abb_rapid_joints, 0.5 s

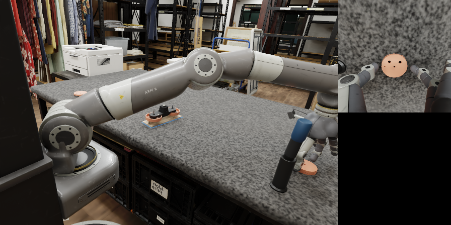R joints 38 61 -30 39 -4 99 -64, 571 -552 31, 2 0 -100, 92 -39 2, 86, tips 0 -56 176, 30 125 157, 0 53 178, -30 125 157. Torso joints 534. Base. Camera -186 -488 427, 76 52 -40, 59 -81 7
MoveAbsJ [37.5,61.1,-29.7,39.4,-4.1,99.4,-63.7], vmax, fine, tool0;
g_MoveTo 85.7;
Set_thumb [0.0,-55.6,175.8];
Set_index [30.3,124.9,156.7];
Set_middle [0.0,53.4,177.7];
Set_ring [-30.3,124.6,156.8];
Set_torso [533.6];
Set_base [0.0,0.0,0.0];

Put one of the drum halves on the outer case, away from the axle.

MoveAbsJ [37.4,61.4,-29.4,40.3,-3.5,97.8,-63.1], vmax, fine, tool0;
g_MoveTo 86.5;
Set_thumb [0.0,-56.5,175.6];
Set_index [30.3,124.6,156.7];
Set_middle [0.0,53.5,177.6];
Set_ring [-30.3,124.8,156.6];
Set_base [0.1,0.0,0.0];
